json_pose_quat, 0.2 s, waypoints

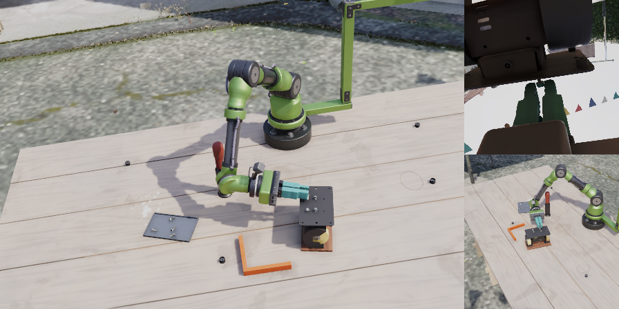R 424 -31 127, 28 95 -13, -96 29 0, 8. Camera 1516 -245 1210, -77 2 -64, 11 99 -11
{"arm": {"position": [0.424, -0.031, 0.127], "rotation": [0.528, -0.448, 0.603, 0.396], "gripper": 0.008}}

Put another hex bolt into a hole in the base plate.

{"arm": {"position": [0.425, -0.031, 0.126], "rotation": [0.528, -0.448, 0.604, 0.395], "gripper": 0.000}}
